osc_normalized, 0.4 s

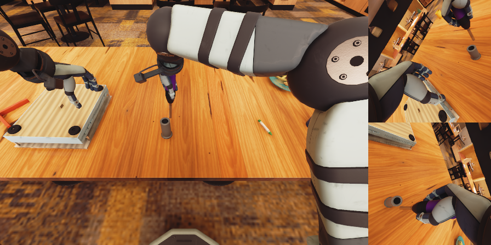R 539 48 224, -6 -15 -99, 93 34 -11, 25, tips 13 12 105, 18 51 106, 3 49 106, -11 43 102. L 475 272 262, 1 -1 -100, -97 26 -1, 58, tips 13 -4 105, 18 -74 105, 4 -75 105, -10 -75 102. Base. Head 0 50. Camera 131 3 557, 64 0 -77, 0 -100 0

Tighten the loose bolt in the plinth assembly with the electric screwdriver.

[-0.039, -0.526, 0.076, -0.024, -0.028, 0.000, 0.75, 0.000, 0.000, 0.000, 0.000, 0.000, 0.000, 0.000, 0.000, 0.000, 0.000, 0.000, 0.000, 0.000, -0.006, 0.002, 0.000, 0.000, 0.000, -0.44, 0.000, 0.000, 0.000, 0.000, 0.000, 0.000, 0.000, 0.000, 0.000, 0.000, 0.000, 0.000, 0.000, 0.000, 0.000, 0.000, 0.000]
